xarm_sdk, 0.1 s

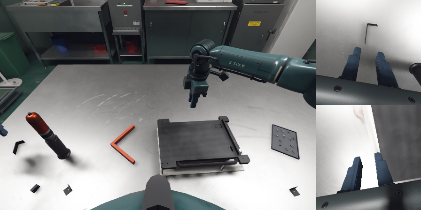R 555 -137 920, 1 0 -100, -100 -6 -1, 23. L 432 579 877, 0 -2 -100, 30 -95 2, 27. Base. Head 0 44. Camera 111 0 1330, 72 0 -69, 0 -100 0
right.set_servo_cartesian([554.6, -136.7, 919.9, -179.6, -0.1, -86.5])
right.set_gripper_position(178)
left.set_servo_cartesian([431.7, 578.8, 876.6, 179.1, 0.1, 17.3])
left.set_gripper_position(212)
base.move(0.0, 0.0, 0.0)
head.move(0.1, 43.9)

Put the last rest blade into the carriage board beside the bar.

right.set_servo_cartesian([554.6, -136.5, 920.1, -179.6, -0.1, -86.5])
left.set_servo_cartesian([433.7, 590.6, 837.6, 180.1, -0.2, 21.3])
base.move(0.0, -0.1, 0.0)
